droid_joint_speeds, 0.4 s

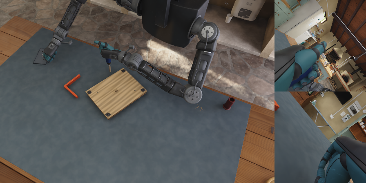R joints -16 90 -24 84 61 12 11, 501 -637 35, 42 -18 -89, 90 24 37, 0, tips 17 39 106, 19 52 107, 7 43 67, -10 42 60. L joints 44 18 -66 116 51 -18 91, 347 -224 343, -47 -88 6, -88 46 -3, 0, tips 65 -96 79, 22 -35 70, 5 -35 71, -11 -32 69. Torso joints 306. Base. Camera 940 442 1172, -44 -32 -84, -58 81 0

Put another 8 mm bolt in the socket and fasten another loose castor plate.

[0.03, -0.07, -0.04, 0.06, -0.59, 0.46, 0.08, 1.00, 0.000, 0.000, 0.000, 0.000, 0.000, 0.000, 0.000, 0.000, 0.000, 0.000, 0.000, 0.000, 0.00, 0.00, 0.00, 0.00, 0.00, 0.00, 0.00, 1.00, 0.000, 0.000, 0.000, 0.000, 0.000, 0.000, 0.000, 0.000, 0.000, 0.000, 0.000, 0.000, 0.000, 0.000, 0.000, 0.000]
